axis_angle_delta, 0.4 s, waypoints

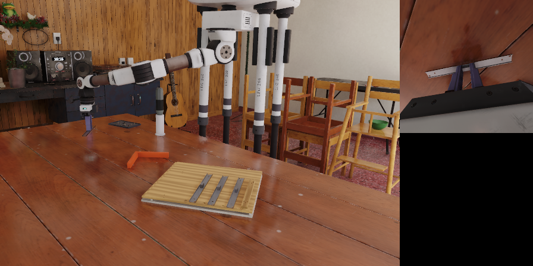R 528 -572 18, 0 0 -100, -81 -59 0, 18. Base. Camera 1598 730 439, -82 -50 -27, -53 85 2

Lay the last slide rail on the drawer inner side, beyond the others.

position: 0.0 0.0 0.8; rotation: -0.92 -0.31 0.25 0.1; gripper: 1.1
base: 0.0 0.0 0.0
